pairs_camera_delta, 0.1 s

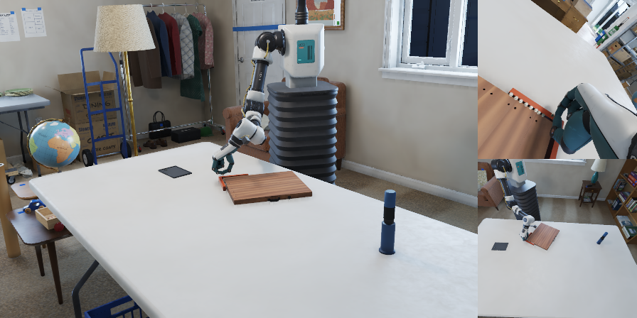R -70 68 2036, 1 96 29, -98 6 -18, 0, tips 18 40 106, 19 53 107, 7 45 63, -10 43 56, -22 42 51. Base. Camera 692, -4 -96 -29

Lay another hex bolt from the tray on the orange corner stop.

position x=+0 y=+11 z=+6 rotation rx=+0.1 ry=+0.3 rz=+0.6 grip=+1 thumb thumb_x=+1 thumb_y=+4 thumb_z=-2 index index_x=+1 index_y=-5 index_z=-3 middle middle_x=+0 middle_y=+0 middle_z=+1 ring ring_x=+0 ring_y=+0 ring_z=+0 little little_x=+0 little_y=+0 little_z=+0 | base forward=+0 left=+0 turn_left=+0.0
